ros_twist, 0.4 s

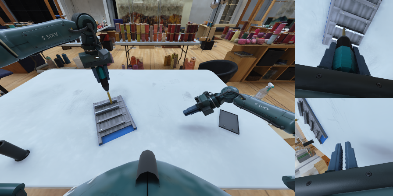R 456 -210 79, 0 78 -62, -2 -62 -78, 7. L 527 213 250, 1 0 -100, -54 84 0, 34. Base. Head 0 42. Camera 113 0 496, 74 0 -67, 0 -100 0

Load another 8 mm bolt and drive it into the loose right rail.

right_twist: {linear: {x: -0.024, y: -0.165, z: -0.008}, angular: {x: -0.64, y: 1.05, z: -1.18}}
right_gripper: {position: 0.009}
left_twist: {linear: {x: 0.008, y: 0.035, z: -0.064}, angular: {x: 0.00, y: 0.00, z: 0.00}}
left_gripper: {position: 0.000}
cmd_vel: {linear: {x: 0.000, y: 0.000}, angular: {z: 0.000}}
head: {pan: 0.00, tilt: 0.00}
